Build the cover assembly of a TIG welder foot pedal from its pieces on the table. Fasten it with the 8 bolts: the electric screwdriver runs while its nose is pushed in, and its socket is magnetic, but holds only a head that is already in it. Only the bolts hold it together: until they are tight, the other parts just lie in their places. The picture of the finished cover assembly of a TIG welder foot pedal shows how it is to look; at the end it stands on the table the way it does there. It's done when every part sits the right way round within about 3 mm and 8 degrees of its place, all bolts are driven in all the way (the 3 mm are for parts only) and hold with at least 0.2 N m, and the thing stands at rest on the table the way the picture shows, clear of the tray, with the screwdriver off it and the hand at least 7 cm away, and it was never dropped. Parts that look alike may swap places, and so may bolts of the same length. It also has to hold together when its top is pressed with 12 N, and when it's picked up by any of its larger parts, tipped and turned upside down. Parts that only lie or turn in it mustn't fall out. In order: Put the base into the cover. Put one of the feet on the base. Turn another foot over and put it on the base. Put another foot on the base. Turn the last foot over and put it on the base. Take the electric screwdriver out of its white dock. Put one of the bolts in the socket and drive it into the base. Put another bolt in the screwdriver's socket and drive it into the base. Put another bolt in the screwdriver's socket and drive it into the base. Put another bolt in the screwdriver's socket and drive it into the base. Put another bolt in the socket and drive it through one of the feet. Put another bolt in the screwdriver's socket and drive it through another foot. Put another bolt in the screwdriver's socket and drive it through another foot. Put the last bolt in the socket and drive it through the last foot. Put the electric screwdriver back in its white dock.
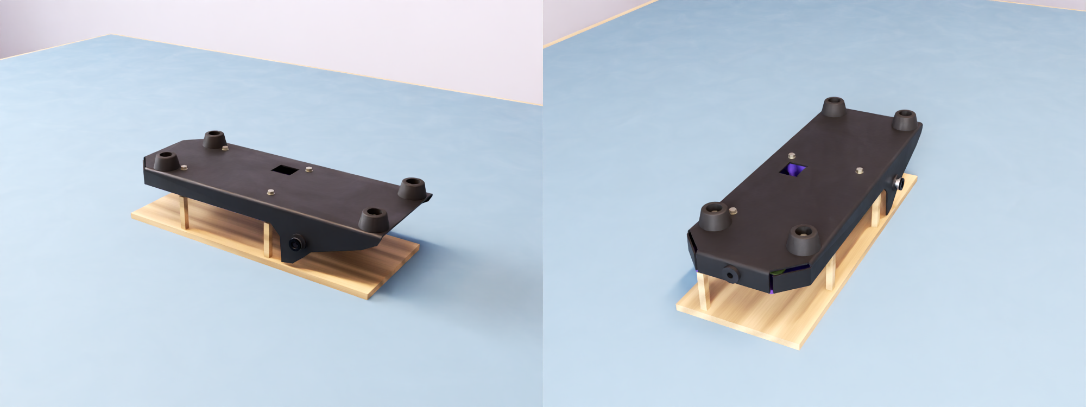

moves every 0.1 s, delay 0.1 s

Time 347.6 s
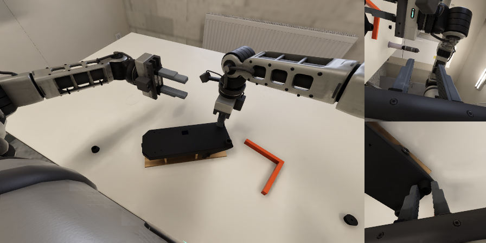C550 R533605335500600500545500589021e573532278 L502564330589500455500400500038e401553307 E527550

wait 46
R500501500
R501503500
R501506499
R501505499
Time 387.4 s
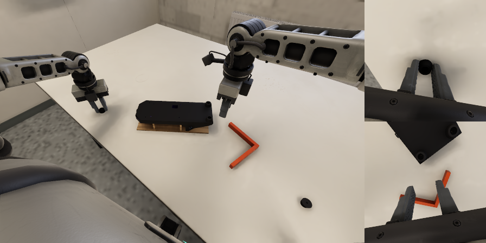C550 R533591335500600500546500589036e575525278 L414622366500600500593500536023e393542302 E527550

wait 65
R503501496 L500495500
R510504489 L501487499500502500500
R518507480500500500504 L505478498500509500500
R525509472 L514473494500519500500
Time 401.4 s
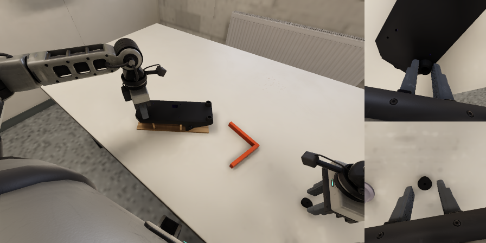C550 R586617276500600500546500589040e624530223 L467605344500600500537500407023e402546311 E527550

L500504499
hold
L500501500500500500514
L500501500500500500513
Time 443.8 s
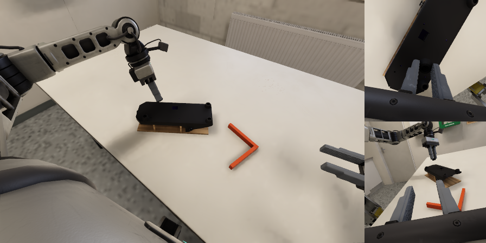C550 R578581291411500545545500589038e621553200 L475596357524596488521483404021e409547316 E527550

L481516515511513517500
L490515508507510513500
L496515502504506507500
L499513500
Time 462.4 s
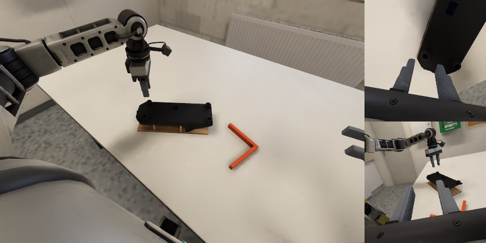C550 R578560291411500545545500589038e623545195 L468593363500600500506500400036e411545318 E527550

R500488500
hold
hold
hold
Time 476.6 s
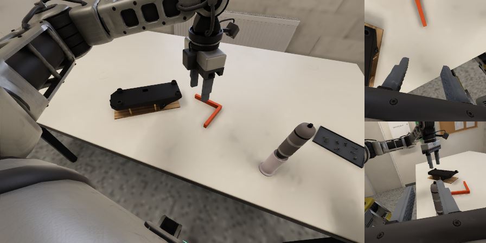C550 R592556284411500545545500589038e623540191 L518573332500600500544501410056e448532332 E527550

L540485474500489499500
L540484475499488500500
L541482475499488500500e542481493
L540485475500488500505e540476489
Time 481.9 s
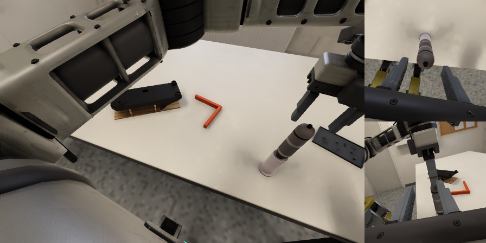C550 R592554284411500545545500589038e623540191 L568569301500600500589500454058e497520316 E527550

L500532499
L501531499
L500526500
L500520500
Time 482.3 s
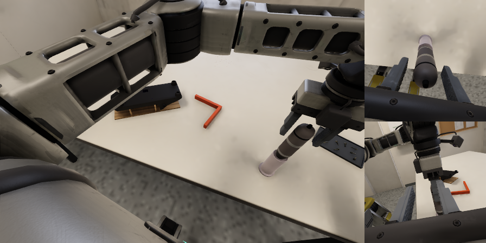C550 R592554284411500545545500589038e623540191 L568581301500600500589500454058e497527316 E527550

L500511500
hold
hold
L500500500500500500460
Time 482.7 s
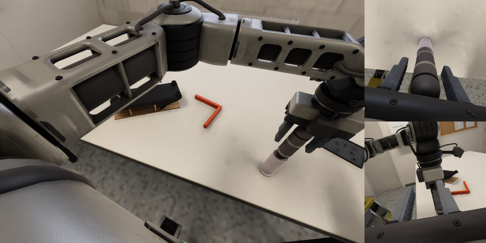C550 R592554284411500545545500589038e623540191 L568585301500600500589500454058e497528316 E527550

L500500500500500500460
L500500500500500500460
L500500500500500500490
L500500500500500500490
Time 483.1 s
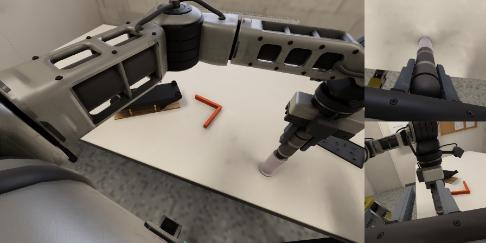C550 R592554284411500545545500589038e623540191 L568585301500600500589500454035e497528316 E527550

L500500500500500500490
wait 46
L500499500
L500493500
L500484500
L500473500
L500465500
L500460500
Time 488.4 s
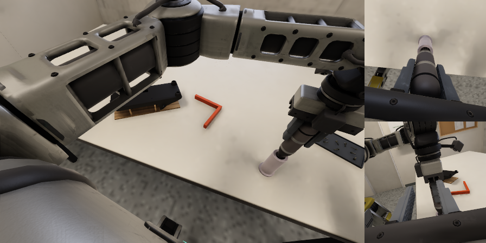C550 R592554284411500545545500589038e623540191 L568577301500600500589500454035e497523316 E527550

L500458500
L500461500
L500467500
L500476500
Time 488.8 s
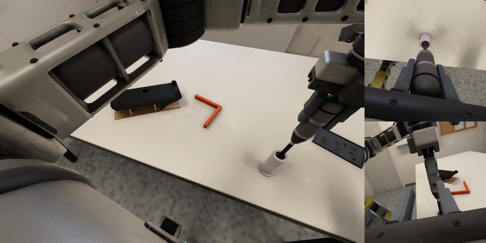C550 R592554284411500545545500589038e623540191 L568559301500600500589500454035e497515314 E527550

L500483500
L500491500
hold
L500499500
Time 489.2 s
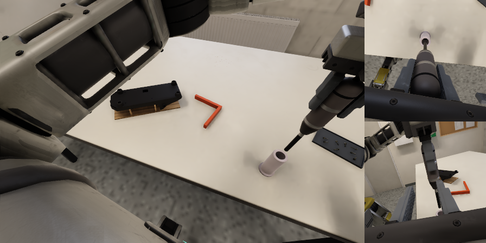C550 R592554284411500545545500589038e623540191 L568555301500600500589500454035e498513313 E527550

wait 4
R499500501e501497503 L498499501 B506500507
R496500507500498500500 L494499505500498500500 B517500522
R491500517500495500500 L488500513500495500500 B530501541
R486502523499493500500 L483501519499493500500 B540502555
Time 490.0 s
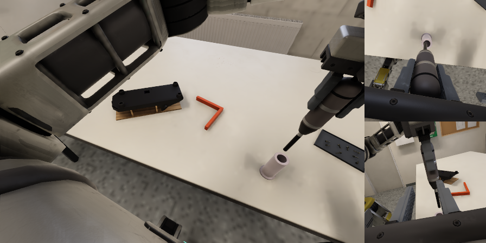C550 R591554286410500543543499590038e625541200 L566555303500600501590500456035e494513318 E527550

R485500522500493500500 L481500517499493500500 B546503563
R488499516500495500500 L485499511500495500500 B548503565
R493500508 L492498505 B545502561
R499500500 L500498500 B537502550
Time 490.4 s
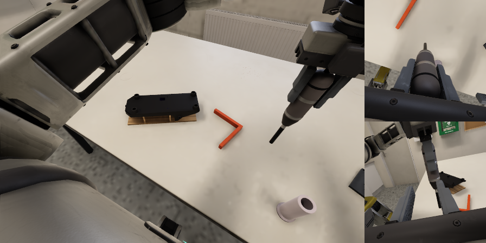C550 R585554293406500535535500594038e624545203 L559555308500600500593500464035e489513319 E527550

R505499491500503500500 L507498493500502500500 B525501535
R510499483500505500500 L513498487500505500500 B511501517
R515499477501507500500 L517497482500507500500
R514499477501507500500 L517497482501507500500
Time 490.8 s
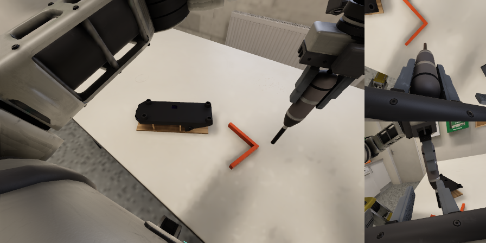C550 R589554288409500541541500591038e623542196 L564555304500600499591500458035e494513316 E527550

R510499484500505500500 L512498489501504500500
R505501494 L507500496500502500500
hold
R500500499
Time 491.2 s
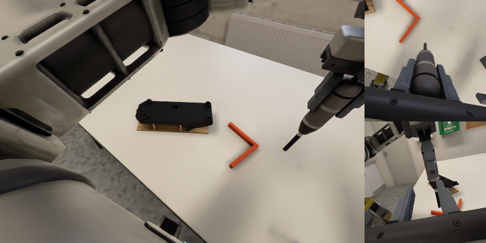C550 R592554284411500545545500589038e623540191 L568555301500600500589500455035e498513313 E527550

hold
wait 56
E499500
E484500
E455500
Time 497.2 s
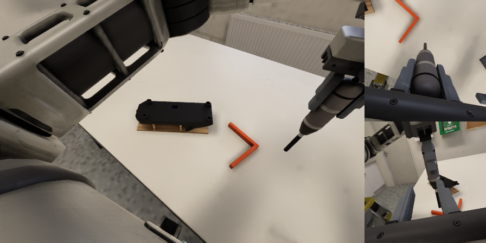C550 R592554284410500545545500590038e623540191 L567555301500600500589500455035e497513313 E527550

E422500
E398500
E394500
E412500
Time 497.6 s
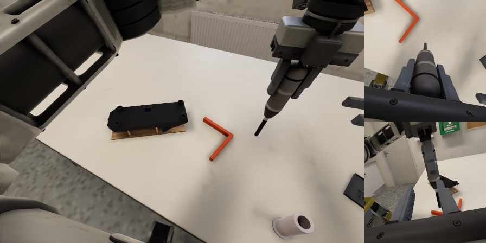C550 R565554314400500508508500600038e628540239 L536555321500600500600500491035e467513306 E505550

E445500
hold
hold
hold
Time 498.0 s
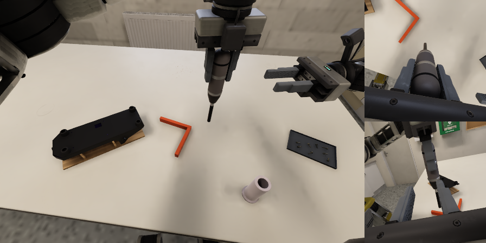C550 R548554325401500490490500599038e624540263 L519555327500600500600500510035e453513299 E494550

hold
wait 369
R500500500500500500503
R505496500 L493498499500499498500
R511491501499500499489 L483498498500496496500
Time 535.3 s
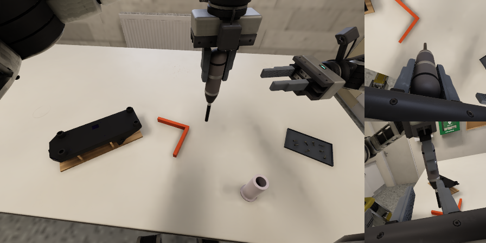C550 R548554325401500489489500599041e624540264 L518555327500600500599500510035e451513299 E494550

R517493501495501493500 L470498497500493493500
R520499501490501485494 L460497496500492491500
R525508500486502480500 L455497495500491490500
R529516500484503477494 L453497495500490489500
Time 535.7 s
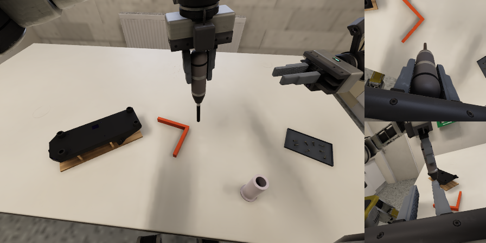C550 R556553326401513490491512599024e626536261 L504555325511599501597489520035e429516298 E494550

R532524499483505476500 L453497495499489488500
R533528499483507476495 L453498496498489488500
R534531498484509476500 L453500496497489488500
R534533498485510475496 L453501496497489487500
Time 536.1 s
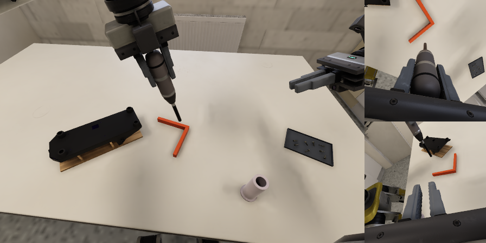C550 R569563325411544491508536593013e627534259 L484554323528596503589472536035e404523289 E494550

R535536498486511475500 L453503496497489486500
R535537499487513476500 L454505496496488485500
R534539498488514476500 L459509496495488485500
R533539498489515476500 L466512496495489486500
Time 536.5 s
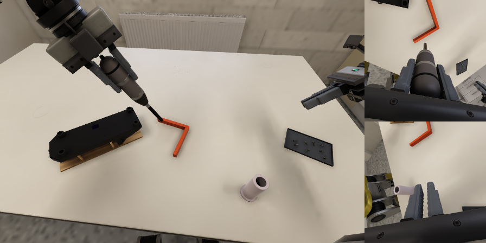C550 R586581324433574493543546578009e627533257 L463557321550586505571455554035e385531272 E494550

R533540498490516476500 L476514498495491488500
R534540498492517476500 L485516499496493490500
R533540498494518477500 L495515500497495493500
R531539498495519477500 L503512500498497496500
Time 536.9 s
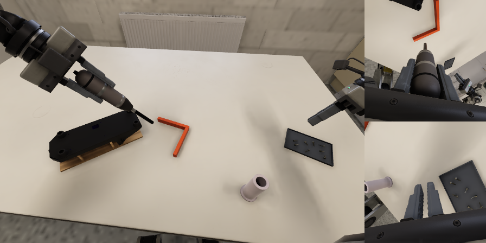C550 R599596324458590496571536560009e627533255 L455563321561579506559449563035e379537261 E494550

R528538498496519477500 L505507500
R524536499498518478500 L503503500500500499500
R518531499500516481500
R512523500501514484500
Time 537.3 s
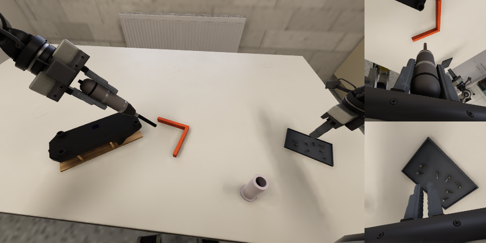C550 R610612323488599498592512536009e627535256 L457566321563577507556449565035e379538261 E494550

R507517500501509490500
R503514500
R501509499500501499500
hold
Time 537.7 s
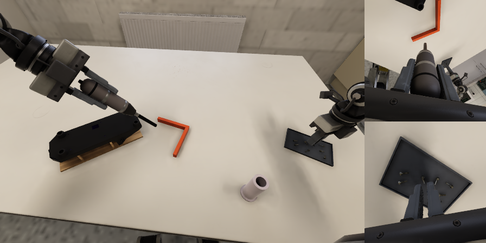C550 R612619323500600500597500526009e627537258 L457566321563577507556449565035e379538261 E494550

hold
R500500500
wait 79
R499502500
R498504501500501500500
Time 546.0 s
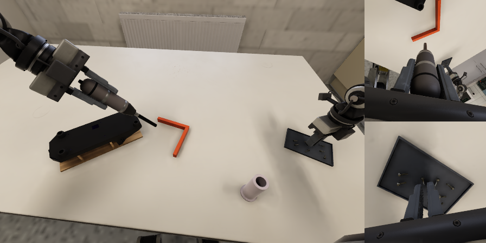C550 R612619323500600500597500526009e626537258 L457566321563577507556449565035e379538261 E494550

R498507501
R499508500500501500500
R500507500
hold
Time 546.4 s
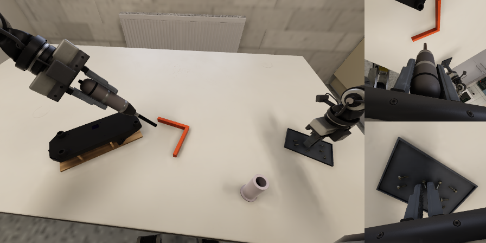C550 R612622323500600500597500524009e626538259 L457566321563577507556449565035e379538261 E494550

R500502500
hold
R500501499
R500502499
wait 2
R500501499
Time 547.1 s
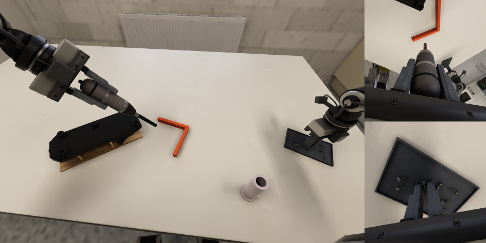C550 R612623323500600500597500524009e626538259 L457566321563577507556449565035e379538261 E494550

R500501499500500500497
hold
hold
R500501500500500500497
hold
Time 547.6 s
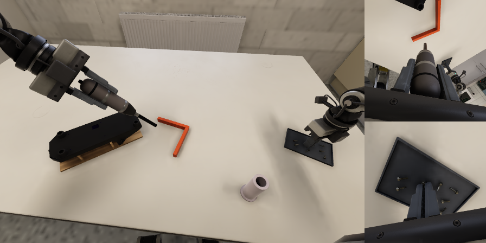C550 R612623323500600500597500524002e626538259 L457566321563577507556449565035e379538261 E494550

hold
R501501500500500500505
hold
hold
